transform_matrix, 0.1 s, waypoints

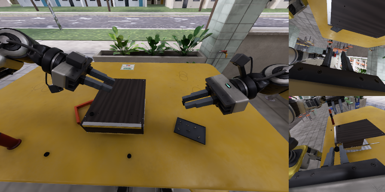R 322 -136 254, 0 91 -41, 100 0 0, 17. L 362 112 292, 0 -85 -53, 100 0 0, 28. Base. Head 0 45. Camera 121 0 483, 71 0 -71, 0 -100 0
right matrix: 0.002 1.000 -0.001 0.322 0.405 0.000 0.914 -0.136 0.914 -0.003 -0.405 0.254; gripper: 0.017
left matrix: 0.002 1.000 0.003 0.362 0.530 0.002 -0.848 0.112 -0.848 0.004 -0.530 0.292; gripper: 0.028
base: 0.000 0.000 0.000
head: 0.000 0.788

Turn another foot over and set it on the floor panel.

right matrix: 0.001 1.000 0.001 0.345 0.195 -0.001 0.981 -0.070 0.981 -0.001 -0.195 0.274; gripper: 0.013
left matrix: 0.004 1.000 0.004 0.366 0.330 0.003 -0.944 0.080 -0.944 0.005 -0.330 0.293
head: 0.003 0.787
